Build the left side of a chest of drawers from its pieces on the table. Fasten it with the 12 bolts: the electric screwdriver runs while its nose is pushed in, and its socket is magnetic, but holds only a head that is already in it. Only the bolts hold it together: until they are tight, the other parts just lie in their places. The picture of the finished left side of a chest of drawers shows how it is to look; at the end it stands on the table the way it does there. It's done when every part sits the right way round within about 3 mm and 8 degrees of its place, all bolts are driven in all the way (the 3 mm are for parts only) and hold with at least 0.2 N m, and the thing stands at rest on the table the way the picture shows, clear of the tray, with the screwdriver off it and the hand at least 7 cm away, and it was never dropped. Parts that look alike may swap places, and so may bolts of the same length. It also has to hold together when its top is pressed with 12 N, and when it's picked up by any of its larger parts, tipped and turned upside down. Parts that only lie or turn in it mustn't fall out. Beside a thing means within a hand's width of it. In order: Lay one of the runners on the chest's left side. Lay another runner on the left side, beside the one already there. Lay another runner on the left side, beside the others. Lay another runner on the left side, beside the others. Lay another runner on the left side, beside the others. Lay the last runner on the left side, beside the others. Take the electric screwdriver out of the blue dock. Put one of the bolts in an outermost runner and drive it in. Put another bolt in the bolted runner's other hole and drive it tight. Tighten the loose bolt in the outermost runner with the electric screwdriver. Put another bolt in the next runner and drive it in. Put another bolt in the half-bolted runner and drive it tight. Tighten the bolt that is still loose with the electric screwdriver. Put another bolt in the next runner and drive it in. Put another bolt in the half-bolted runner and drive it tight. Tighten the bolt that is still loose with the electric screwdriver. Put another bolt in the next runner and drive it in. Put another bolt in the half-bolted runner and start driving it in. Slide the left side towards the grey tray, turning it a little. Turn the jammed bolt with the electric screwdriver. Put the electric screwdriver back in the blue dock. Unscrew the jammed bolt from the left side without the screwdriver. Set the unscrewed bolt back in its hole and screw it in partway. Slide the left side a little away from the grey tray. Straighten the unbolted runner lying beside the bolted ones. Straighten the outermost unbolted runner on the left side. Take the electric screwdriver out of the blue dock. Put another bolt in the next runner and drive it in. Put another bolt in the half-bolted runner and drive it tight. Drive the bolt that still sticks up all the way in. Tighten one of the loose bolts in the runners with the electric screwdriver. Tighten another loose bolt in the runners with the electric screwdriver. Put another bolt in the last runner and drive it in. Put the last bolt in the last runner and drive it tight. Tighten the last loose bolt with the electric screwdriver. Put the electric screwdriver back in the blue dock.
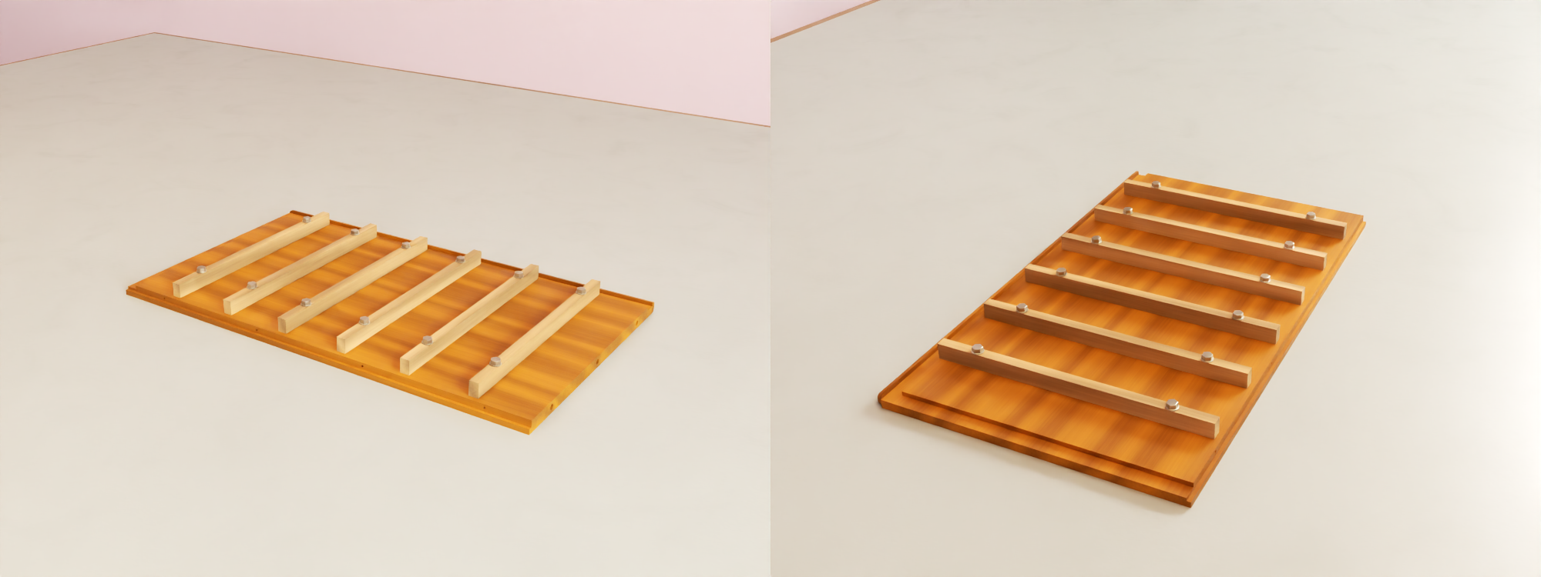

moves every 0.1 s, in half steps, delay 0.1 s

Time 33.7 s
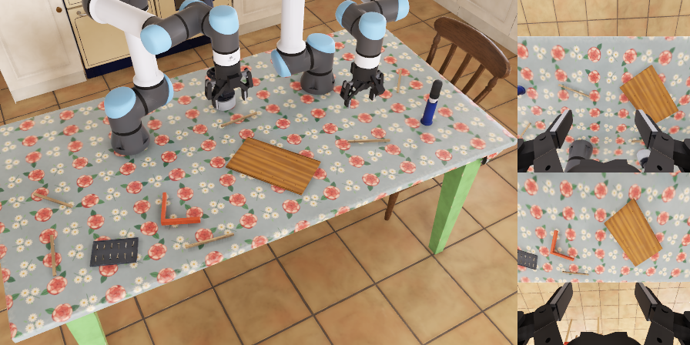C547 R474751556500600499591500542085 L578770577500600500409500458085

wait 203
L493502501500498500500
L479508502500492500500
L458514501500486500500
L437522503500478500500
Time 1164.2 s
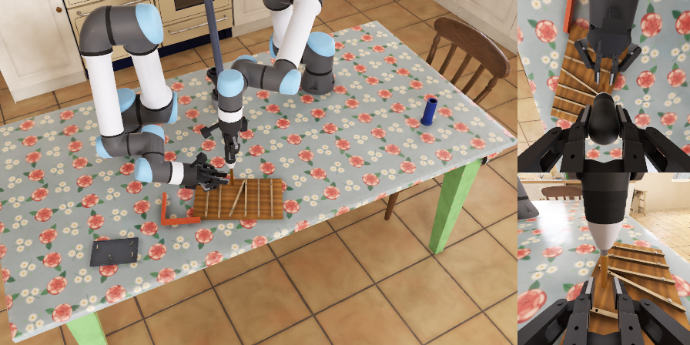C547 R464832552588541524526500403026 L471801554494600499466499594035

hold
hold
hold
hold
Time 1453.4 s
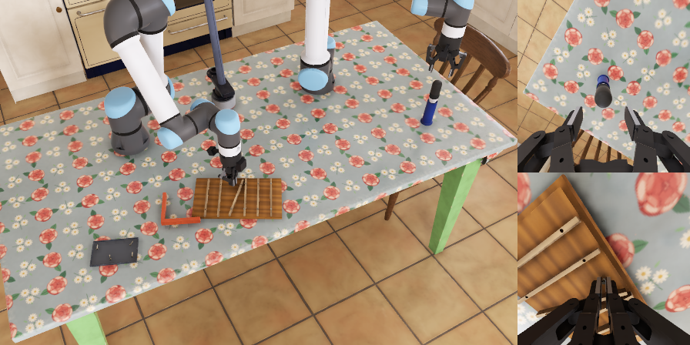C547 R471839555501600500556500583005 L664786640498600495411500546061

hold
hold
hold
hold
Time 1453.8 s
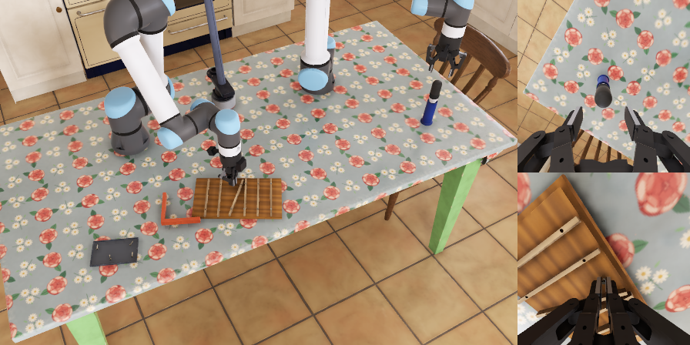C547 R471839555501600500556500583005 L664786640498600495411500546061

hold
hold
hold
hold
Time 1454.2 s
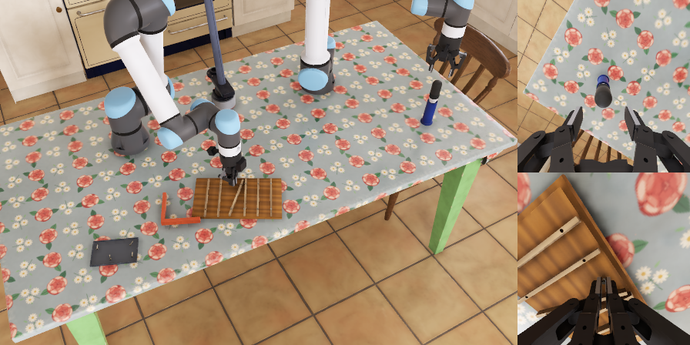C547 R471839555501600500556500583005 L664786640498600495411500546061

hold
hold
hold
hold
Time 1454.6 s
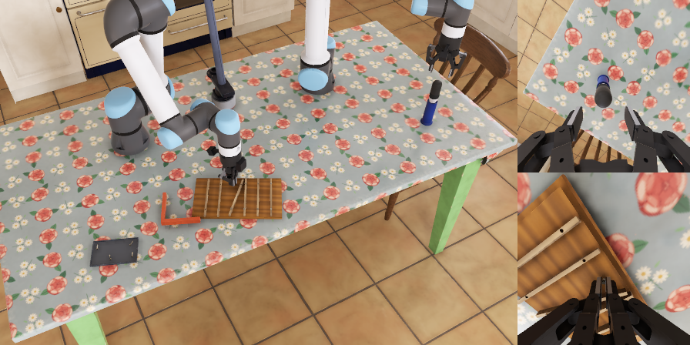C547 R471839555501600500556500583005 L664786640498600495411500546061

hold
hold
R498502499500494500500
R498502499500486500500
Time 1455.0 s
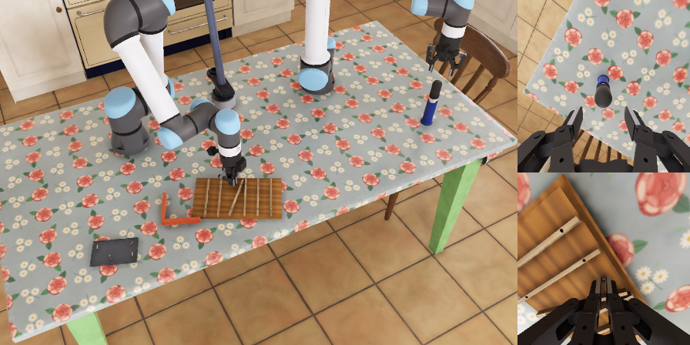C547 R471839555501600500556500583005 L664786640498600495411500546061

R498502499500484500500
hold
hold
hold
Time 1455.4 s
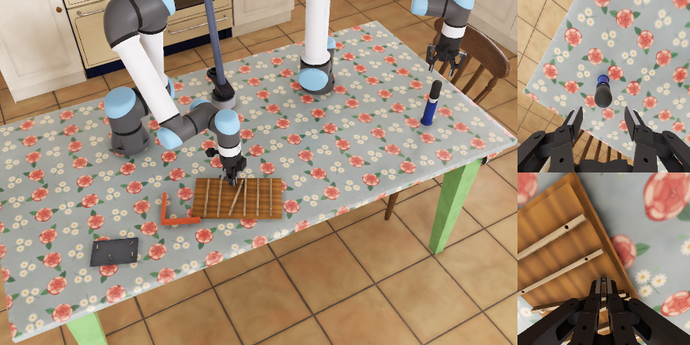C547 R471839555501600500549500587005 L664786640498600495411500546061

hold
hold
hold
hold
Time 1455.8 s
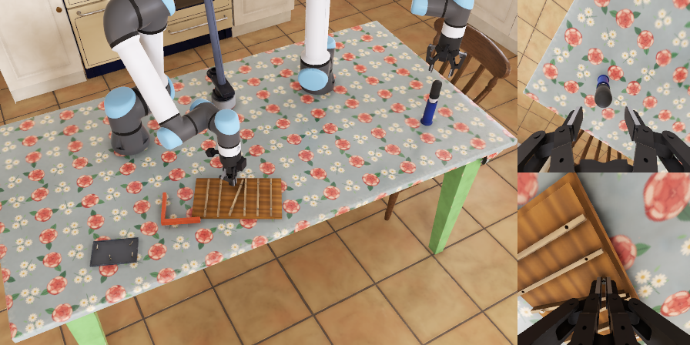C547 R471839555501600500549500587005 L664786640498600495411500546061

hold
hold
hold
hold
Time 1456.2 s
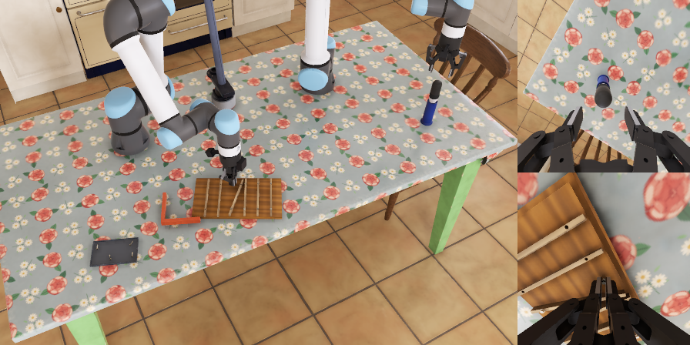C547 R471839555501600500549500587005 L664786640498600495411500546061

hold
hold
hold
hold
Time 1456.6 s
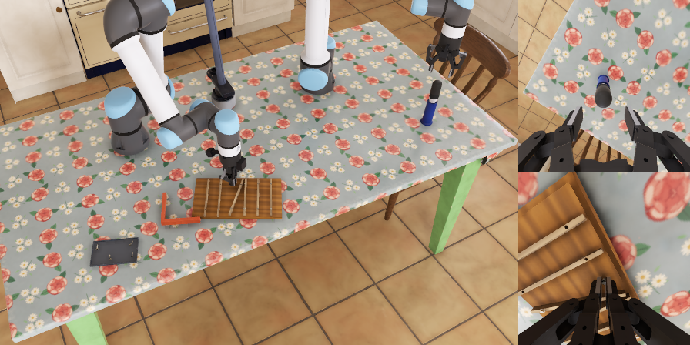C547 R471839555501600500549500587005 L664786640498600495411500546061

hold
hold
hold
hold
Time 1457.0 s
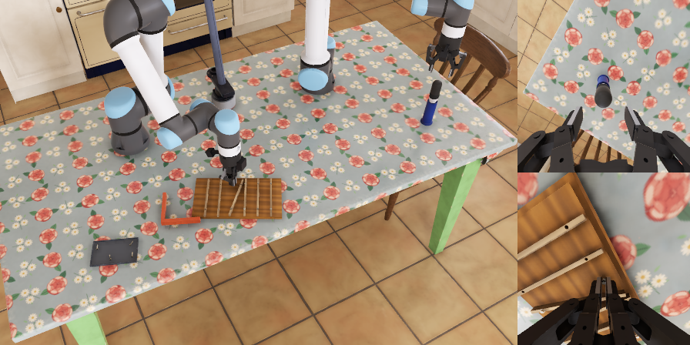C547 R471839555501600500549500587005 L664786640498600495411500546061

hold
hold
hold
hold
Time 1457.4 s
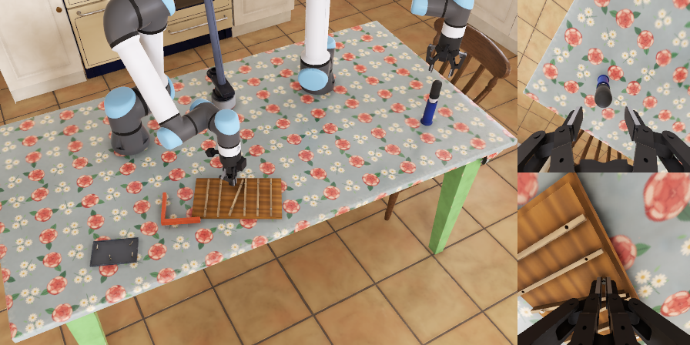C547 R471839555501600500549500587005 L664786640498600495411500546061

hold
hold
hold
hold
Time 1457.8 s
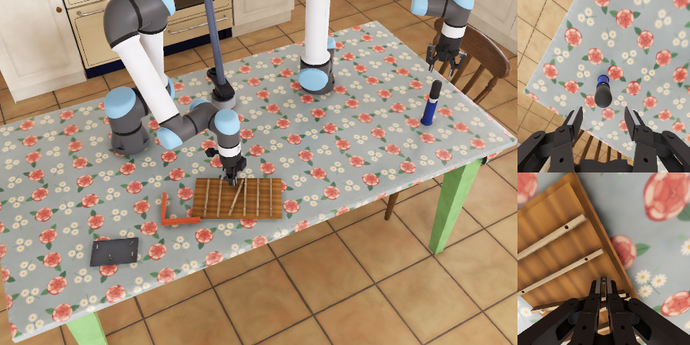C547 R471839555501600500549500587005 L664786640498600495411500546061

hold
hold
hold
hold
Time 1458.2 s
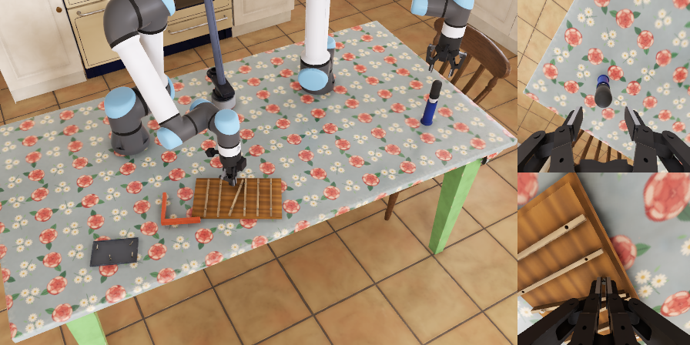C547 R471839555501600500549500587005 L664786640498600495411500546061

hold
hold
hold
hold
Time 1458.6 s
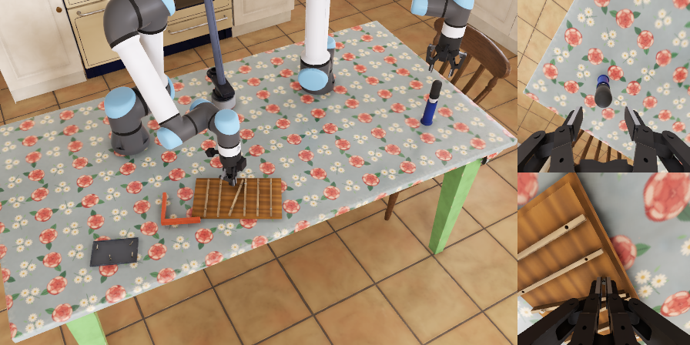C547 R471839555501600500549500587005 L664786640498600495411500546061

hold
hold
hold
hold
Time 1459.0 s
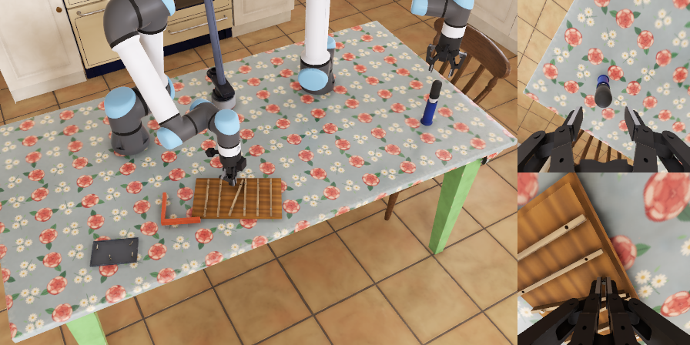C547 R471839555501600500549500587005 L664786640498600495411500546061

R501502498
hold
hold
hold
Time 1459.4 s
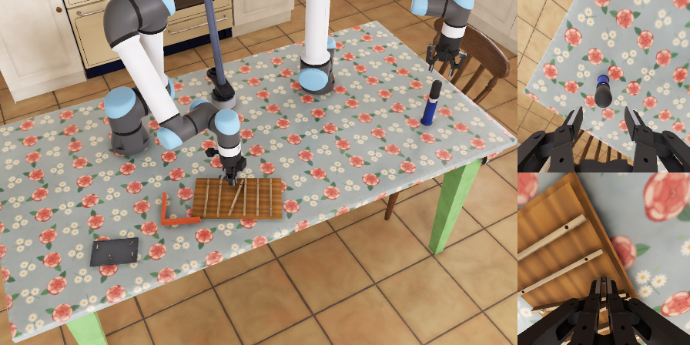C547 R471839555501600500549500587005 L664786640498600495411500546061

hold
hold
R501502498500496500500
R501502498500488500500
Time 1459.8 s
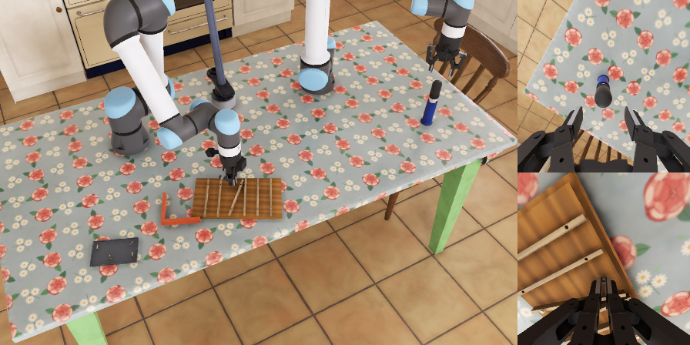C547 R471839555501600500549500587005 L664786640498600495411500546061

R501502498498484499500
hold
hold
hold
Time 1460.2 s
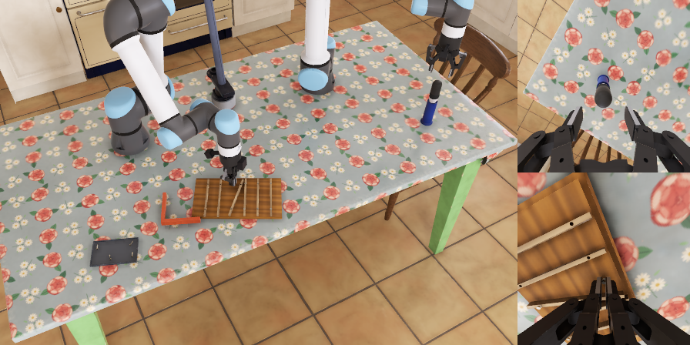C547 R471839555501600500542500591005 L664786640498600495411500546061

hold
hold
hold
hold
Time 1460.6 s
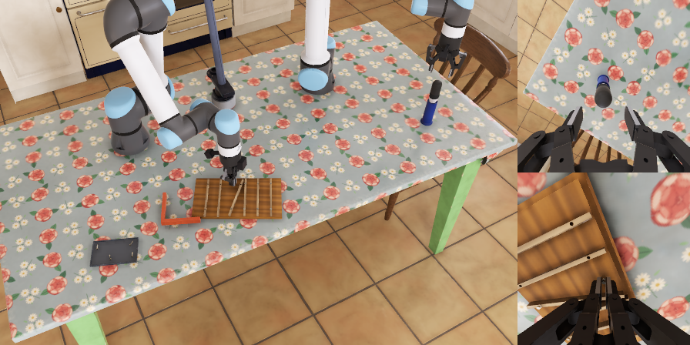C547 R471839555501600500542500591005 L664786640498600495411500546061

hold
hold
hold
hold
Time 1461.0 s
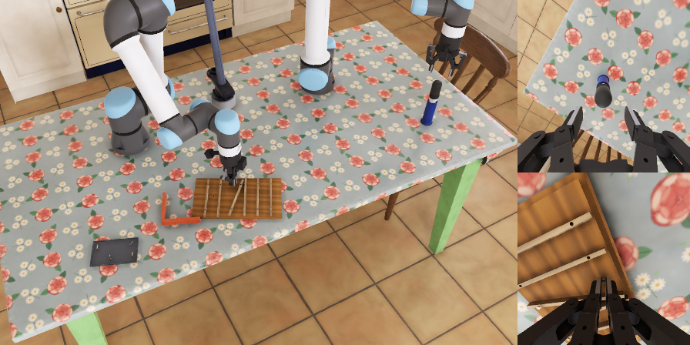C547 R471839555501600500542500591005 L664786640498600495411500546061

hold
hold
hold
R500502500
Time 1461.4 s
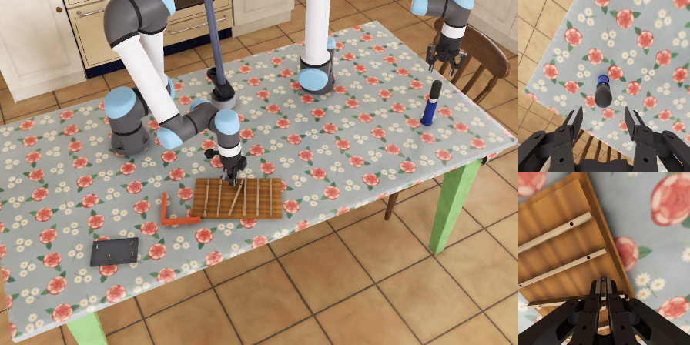C547 R471839555501600499542500591005 L664786640498600495411500546061

hold
hold
hold
hold
